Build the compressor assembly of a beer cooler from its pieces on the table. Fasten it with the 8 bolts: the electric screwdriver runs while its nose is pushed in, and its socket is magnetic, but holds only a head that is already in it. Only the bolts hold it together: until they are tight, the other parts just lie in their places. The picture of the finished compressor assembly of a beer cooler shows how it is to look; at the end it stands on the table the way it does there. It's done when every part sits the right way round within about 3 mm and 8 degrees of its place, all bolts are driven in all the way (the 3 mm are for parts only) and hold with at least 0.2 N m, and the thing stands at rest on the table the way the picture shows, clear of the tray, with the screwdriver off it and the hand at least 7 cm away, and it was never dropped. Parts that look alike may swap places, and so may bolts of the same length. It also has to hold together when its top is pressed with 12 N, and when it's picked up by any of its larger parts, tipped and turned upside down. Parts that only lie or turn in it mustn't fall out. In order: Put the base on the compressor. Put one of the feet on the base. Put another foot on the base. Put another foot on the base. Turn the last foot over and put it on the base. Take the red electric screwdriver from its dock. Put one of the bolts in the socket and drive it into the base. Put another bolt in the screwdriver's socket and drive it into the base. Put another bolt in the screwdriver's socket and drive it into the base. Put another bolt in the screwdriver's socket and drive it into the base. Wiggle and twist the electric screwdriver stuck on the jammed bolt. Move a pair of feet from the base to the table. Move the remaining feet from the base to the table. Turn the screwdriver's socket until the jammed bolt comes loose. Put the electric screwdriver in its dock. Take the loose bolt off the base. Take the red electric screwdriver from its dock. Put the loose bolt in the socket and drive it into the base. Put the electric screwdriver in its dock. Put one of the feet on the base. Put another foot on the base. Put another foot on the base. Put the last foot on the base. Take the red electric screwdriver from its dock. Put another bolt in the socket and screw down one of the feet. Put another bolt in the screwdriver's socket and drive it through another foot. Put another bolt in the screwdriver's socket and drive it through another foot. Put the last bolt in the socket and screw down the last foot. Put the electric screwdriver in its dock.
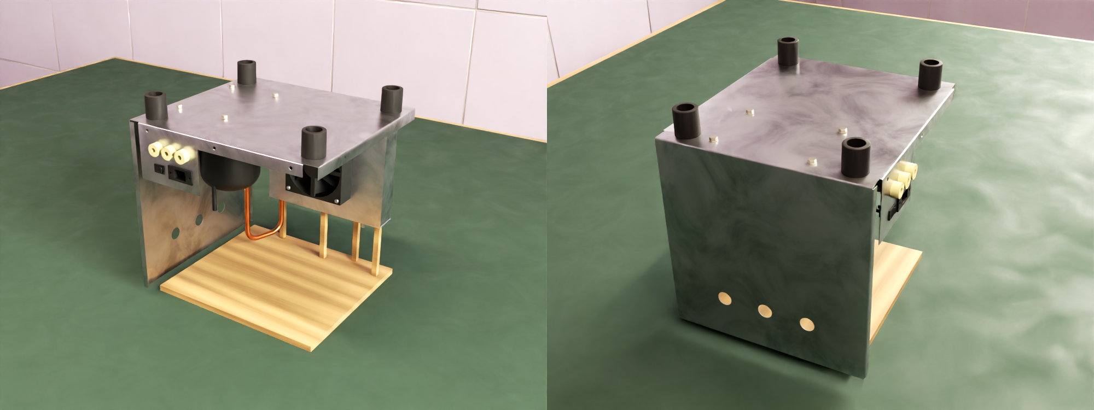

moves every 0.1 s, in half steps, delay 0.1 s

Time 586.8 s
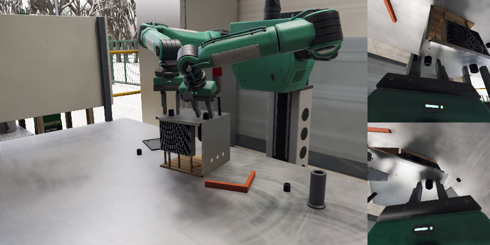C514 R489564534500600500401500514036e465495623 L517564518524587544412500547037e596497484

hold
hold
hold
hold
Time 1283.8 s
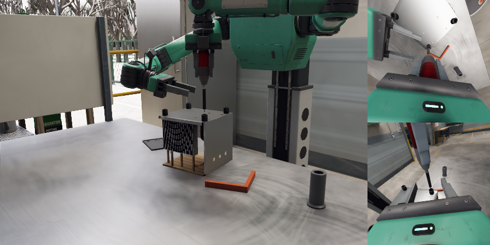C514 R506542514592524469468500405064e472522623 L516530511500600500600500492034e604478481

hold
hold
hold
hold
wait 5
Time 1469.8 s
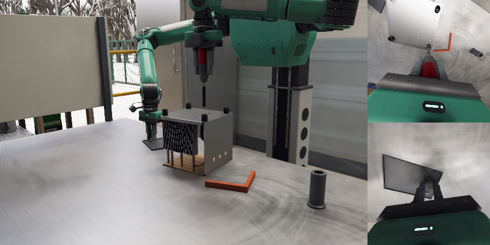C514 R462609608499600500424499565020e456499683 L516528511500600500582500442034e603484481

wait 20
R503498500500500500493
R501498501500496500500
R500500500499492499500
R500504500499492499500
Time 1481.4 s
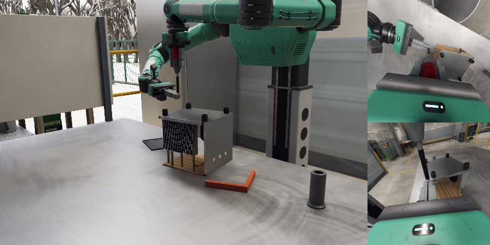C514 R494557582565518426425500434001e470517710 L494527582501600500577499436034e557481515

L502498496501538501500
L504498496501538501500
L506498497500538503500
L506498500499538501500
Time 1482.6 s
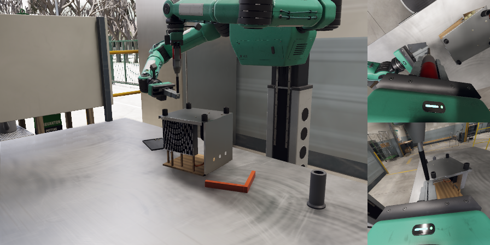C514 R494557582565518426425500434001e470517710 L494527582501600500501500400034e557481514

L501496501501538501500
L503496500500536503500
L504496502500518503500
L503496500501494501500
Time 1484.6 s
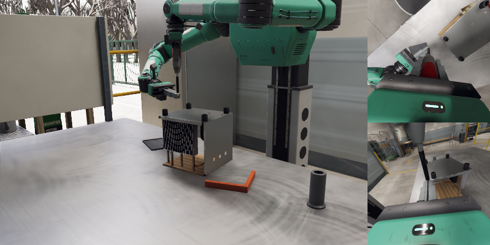C514 R494556582566517426425500433001e470517710 L494527582501600500496500400034e557480515

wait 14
L503498500
L504500502
hold
R504498499500500500515
R504498499500500500512 L503498500
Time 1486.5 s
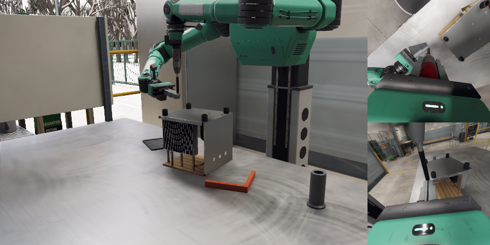C514 R494557582566518427425500433012e470517710 L494527582500600500496500400034e557481514

hold
hold
R501498501
R500496506e497492500 L504492499
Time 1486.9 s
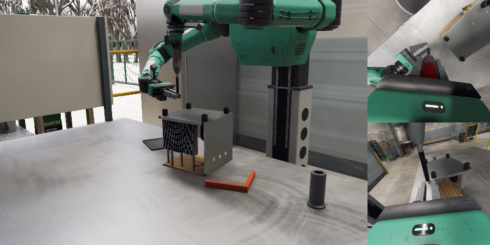C514 R494557582566518427425500433013e470517710 L494528582500600501496501400034e557481514

R495496510 L510486493
R489494515 L519484483
R486492518 L531488469
R489492515 L548490454
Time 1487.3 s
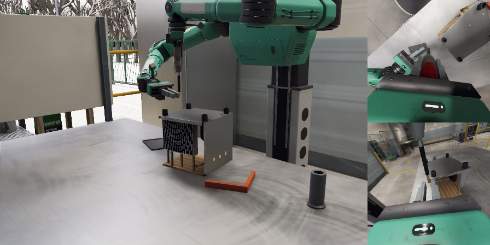C514 R491556585565518426425500434013e470515712 L497526579500600500496500400034e560480510

R497496508 L561494442
R506496497 L569498433
R516494485501500501500 L573502429
R530492473 L575504428499500499500
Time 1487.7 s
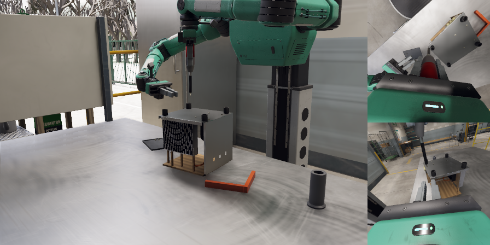C514 R492555585565518427425500434013e470515712 L510526565499600501496501400034e574481497

R542490463 L576506426
R554486449501500501500 L575504428
R563484438503502503540 L573504426
R570482432503500503540e478510436 L570504432
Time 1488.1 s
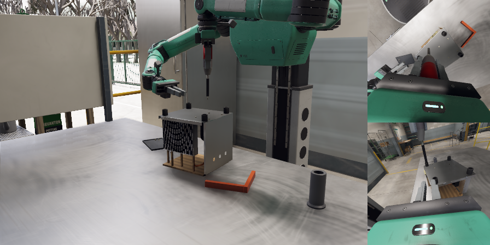C514 R502553574565520427425500434026e468518704 L526527549500600500496500400034e593483485

R573482429503500503538 L563508441
R572482433 L546512456
R571482439501500501500 L531514469
R567484440503500503500 L518516487
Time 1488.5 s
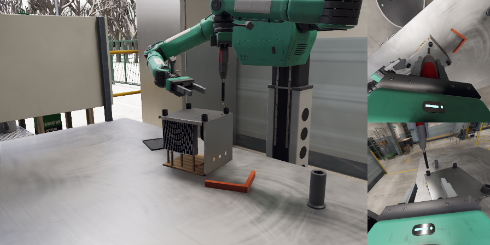C514 R517550559565522427425500434064e463519689 L536530539500600500496500400034e607485480

R563484441 L507516496
R552486450e484482423 L503510500
R542490460501500501500 L503504500
R528494475
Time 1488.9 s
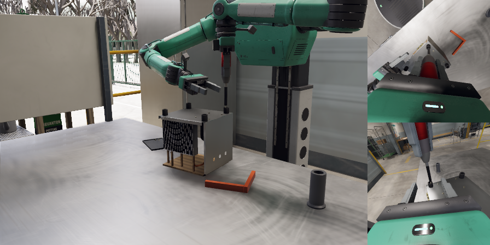C514 R529547548565523427425500433064e460516673 L537533538500600500496500400034e608486479

R518496487
hold
R503498500
hold
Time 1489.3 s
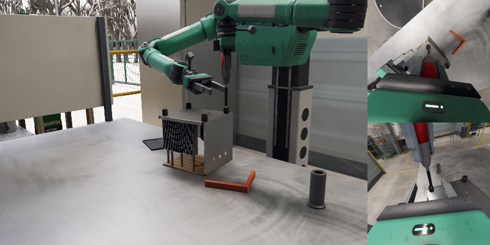C514 R531547546565524427425500434064e459515669 L537533538500600500496500400034e609486479

hold
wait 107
L503498503
L504500504
L504502504
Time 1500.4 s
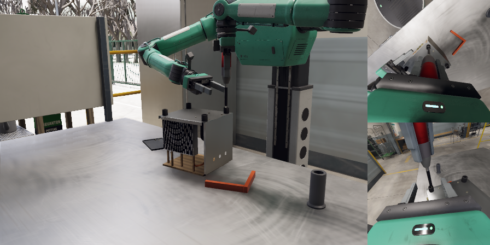C514 R531547546565524427425500434064e459515669 L537533538500600500496500400034e608487479

L504504502
L504504502
L504502502
L503500503
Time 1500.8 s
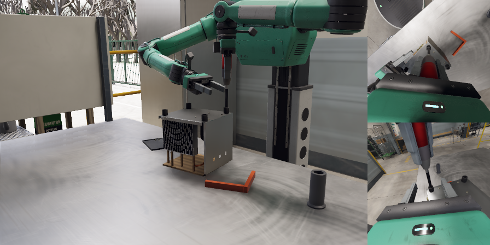C514 R531547546565524427425500434064e459515669 L538535538500600500496500400034e609487479

hold
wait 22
R501500501 L501498501
R501504501 L501502501
R503506503 L501504501
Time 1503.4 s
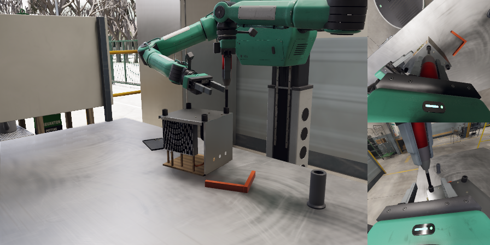C514 R531547546565524427425500434064e459515669 L538535539500600500496500400034e609488479

R504502502
hold
hold
hold
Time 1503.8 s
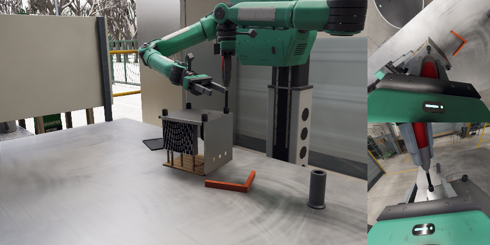C514 R531548546565524427425500434064e460516669 L537536539500600500496500400034e609488479

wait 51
L503498500
hold
L501500501
L501500501
hold
hold
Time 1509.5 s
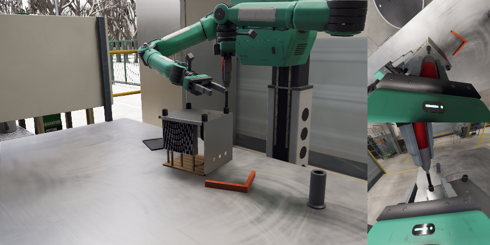C514 R531548546565524427425500433064e460516669 L538537538500600500496500400034e609488479

R501498501 L503498503
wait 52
L501496499
L501498499
L501498501
hold
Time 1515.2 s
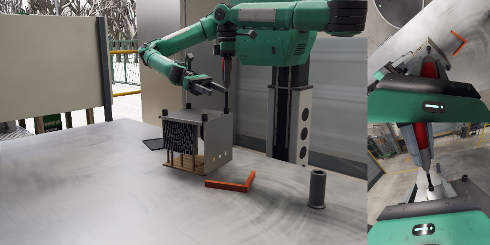C514 R531548546565524427425500434064e460516669 L538537538500600500496500400034e609488479

hold
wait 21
R501500501
R501502501 L501500501
R501504501 L501502501
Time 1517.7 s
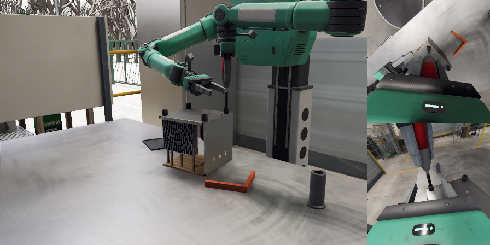C514 R531548546565524427425500434064e460516670 L537537538500600500496500400034e609489479

hold
R503498500
hold
hold
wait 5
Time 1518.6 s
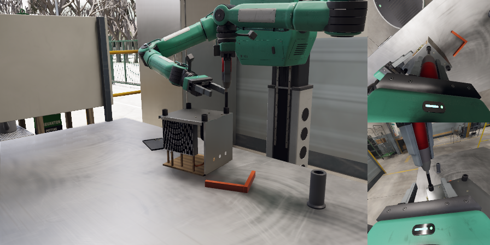C514 R531548546565524427425500434064e460516669 L537537538500600500496500400034e609489479

hold
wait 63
R501504501 L503504500
R501510501 L503510500
R501510501 L501512501e500518500
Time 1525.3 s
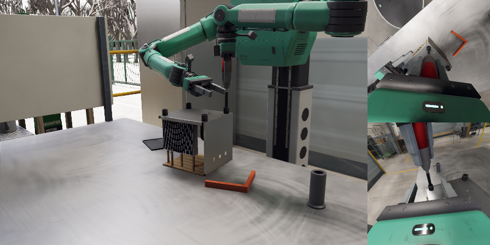C514 R531550546565524427425500434064e460517670 L538538538500600500496500400034e609489479

hold
hold
hold
hold
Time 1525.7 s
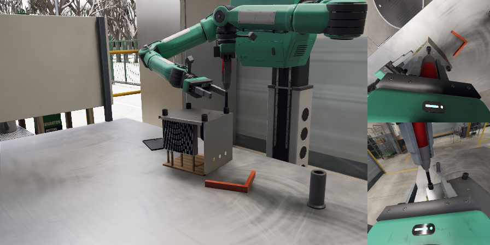C514 R531550546565524427425500434064e460518670 L537538538500600500496500400034e609490480

hold
hold
hold
hold
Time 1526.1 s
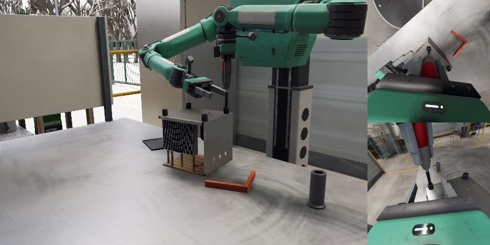C514 R531550546565524427425500434064e460518670 L537538538500600500496500400034e609490480

hold
hold
hold
hold
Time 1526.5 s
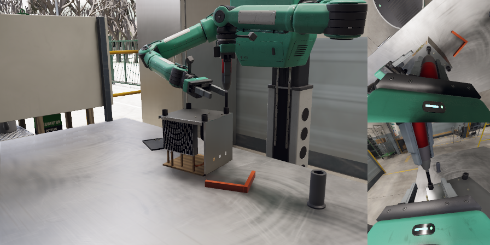C514 R531550546565524427425500434064e460518670 L537539538500600500496500400034e609491480

hold
hold
hold
hold
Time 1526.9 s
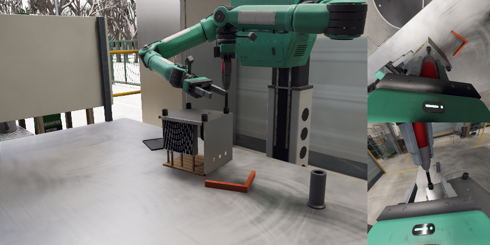C514 R531550546565524427425500434064e460518670 L537539538500600500496500400034e609491480

hold
hold
hold
hold
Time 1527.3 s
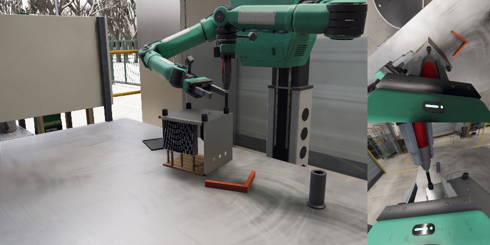C514 R531550546565524427425500434064e460518670 L537539538500600500496500400034e609491480

hold
hold
hold
L503506500
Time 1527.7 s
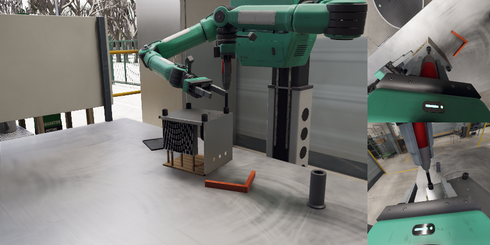C514 R531550546565524427425500434064e460518670 L537539538500600500496500400034e609491480

hold
L501506501
L501506501
hold
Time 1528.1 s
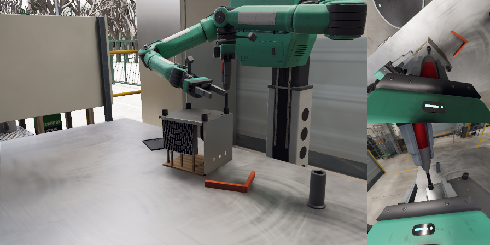C514 R531550546565524427425500434064e460518670 L537539538500600500496500400034e609491480

L503506500
hold
hold
L501506501
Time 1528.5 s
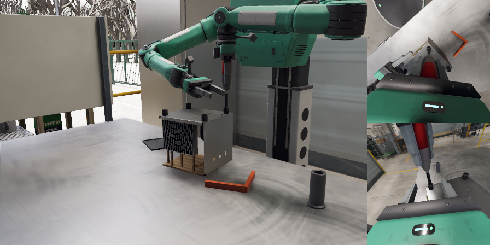C514 R531550546565524427425500434064e460518670 L537539538500600500496500400034e609491479

hold
hold
hold
Le501528504
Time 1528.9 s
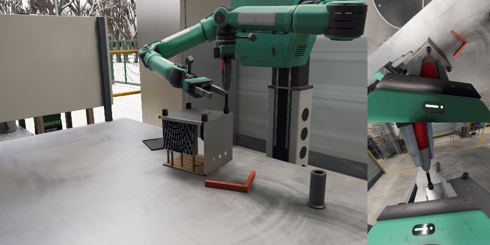C514 R531550546565524427425500434064e460518670 L537539538500600500497500400034e609491480

R500498503
R497496508 L503508500
R491492516
R483486523
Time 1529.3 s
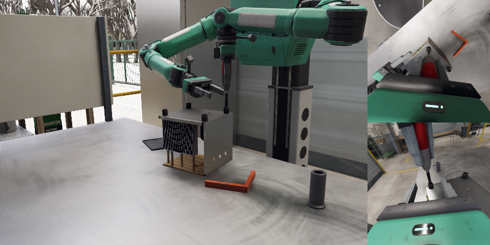C514 R529549548565524427425500434064e460518672 L537540538500600500496500400034e609494480

R477484528501500501500
R474484531
R470486532503498506500
R467492532507496510500
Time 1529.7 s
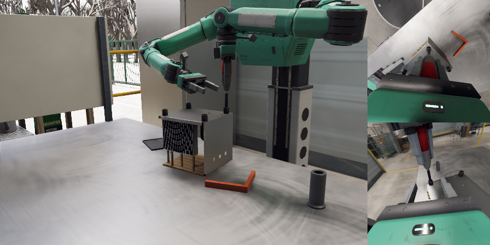C514 R523547554564526428426499433064e459513680 L537540538500600500496500400034e609494480

R463496533511494515500
R458504537513492521500 L503508500
R451508541516490526500
R448512544518488527500e488432513
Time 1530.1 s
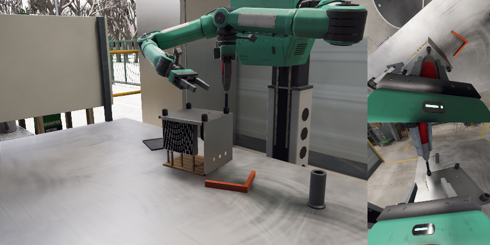C514 R514547562563542435430495429064e457501685 L537540538500600500496500400034e609494480

R449520543520488528506
R451532541520488528500
R454542541518488529500
R455550540518490529500
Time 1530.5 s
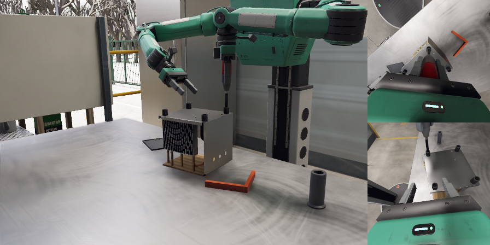C514 R501555572556565449439491421070e455491687 L537540538500600500496500400034e609494480

R455554537521490529500
R455556537521488529500
R453556537520488531500e494478478
R453554537520488531500 Le500506500
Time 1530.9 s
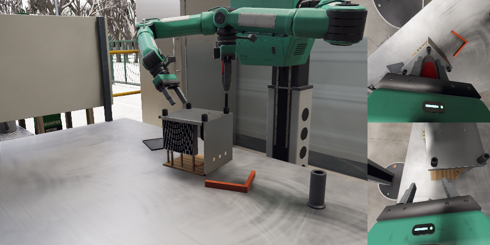C514 R492566579546580462446490416070e455486685 L537540538500600500496500400034e609495480

R451552536521488529500 L503506500
R451550538521488529500
R454556541520488531500
R454552539520488531500
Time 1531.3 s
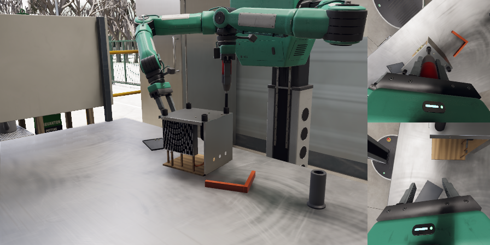C514 R482578588529593478456492410070e454482681 L537540538500600500496500400034e609494480

R453550537520490531500
R451548538518490529500
R455546537518490527500e499520484
R464540532516490524500
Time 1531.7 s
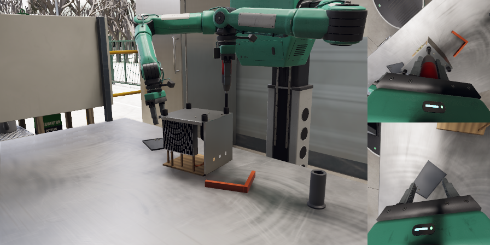C514 R471589596510599493465497407070e453483677 L537540538500600500496500400034e609494480

R472530523512492519500e499520487
R482520516508496512500
R491512508505498506500
hold
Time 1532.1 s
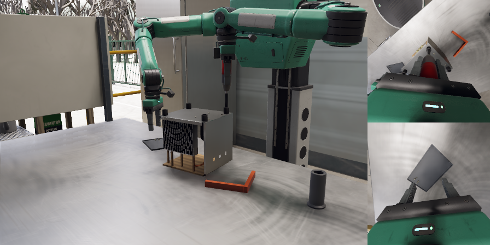C514 R466594599501600499469500405070e453486675 L537539538500600500496500400034e609495480

L503506500
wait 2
L503508500
L503506500
L501502501
L501498501
R501498501 L501494501
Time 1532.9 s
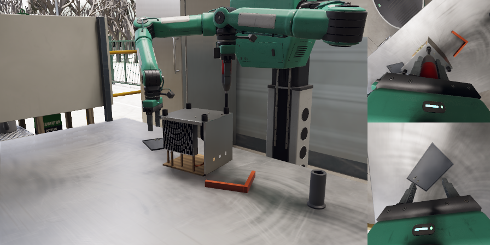C514 R466594599500600500469500405070e453486675 L537539538500600500496500400034e608495480

L501492501
L501490501
hold
hold
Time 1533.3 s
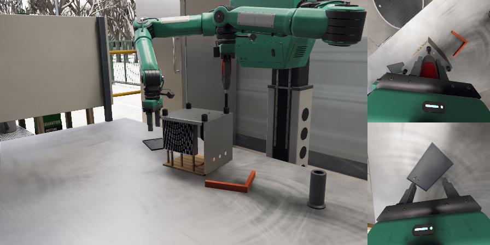C514 R466594599501600500469500405070e453486675 L537538538501600500496500400034e608494480

hold
L503496500
hold
hold
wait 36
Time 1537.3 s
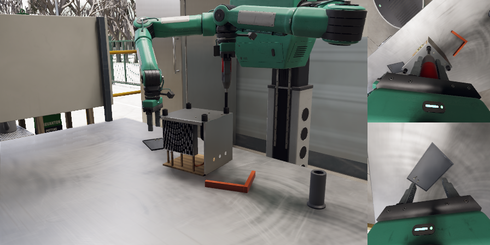C514 R466594599500600500469500405070e453486675 L537538538500600500496500400034e609494480

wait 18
L501494501
R503498500500496500500 L501486501
R501498499500492500500 L503476500
R501496499499486501500 L503464500
R501494499499478501500 L503460500
